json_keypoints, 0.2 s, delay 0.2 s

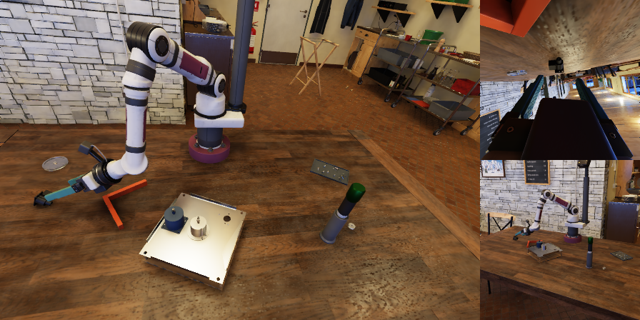R 257 -424 830, -13 -87 -47, 93 -27 24, 67. Camera 755 -66 1329, -75 20 -62, 17 98 11
{"arm": {"points": [272.0, -318.8, 885.9, 215.9, -412.1, 819.3, 297.2, -435.4, 840.3]}}

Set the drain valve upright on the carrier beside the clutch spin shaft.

{"arm": {"points": [260.7, -327.0, 864.2, 199.7, -425.3, 810.2, 284.1, -444.6, 820.4]}}
